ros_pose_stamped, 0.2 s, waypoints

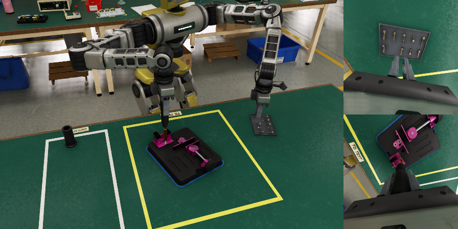R 375 -300 202, 0 0 -100, 93 -38 0, 34. L 492 121 66, 0 1 -100, 72 -70 0, 12. Base. Camera 1107 -809 841, -64 48 -60, 60 80 0
right_pose: {position: {x: 0.3745, y: -0.2996, z: 0.2019}, orientation: {x: -0.831, y: -0.557, z: 0.000, w: 0.001}}
right_gripper: {position: 0.0342}
left_pose: {position: {x: 0.4922, y: 0.1213, z: 0.0656}, orientation: {x: -0.921, y: -0.390, z: -0.002, w: 0.003}}
left_gripper: {position: 0.0116}
base: {forward: 0.0000, left: 0.0000, turn_left: 0.000}

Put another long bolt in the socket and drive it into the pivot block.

right_pose: {position: {x: 0.3746, y: -0.2996, z: 0.1999}, orientation: {x: -0.831, y: -0.557, z: 0.000, w: 0.002}}
right_gripper: {position: 0.0243}
left_pose: {position: {x: 0.4917, y: 0.1209, z: 0.0652}, orientation: {x: -0.921, y: -0.390, z: -0.002, w: 0.003}}
